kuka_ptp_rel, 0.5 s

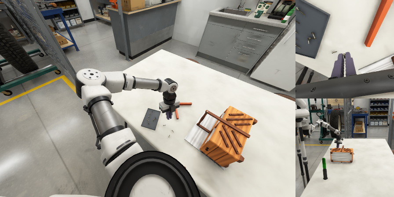R joints -45 99 110 113 73 68 -88, 632 -91 58, -23 -12 -97, 47 -89 0, 6. Torso joints 638. Base. Head 5 49. Camera 248 7 666, 65 6 -76, 9 -100 0

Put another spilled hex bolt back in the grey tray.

PTP_REL {A1 -6.31, A2 0.21, A3 1.45, A4 -2.91, A5 -1.04, A6 -3.92, A7 -9.25}
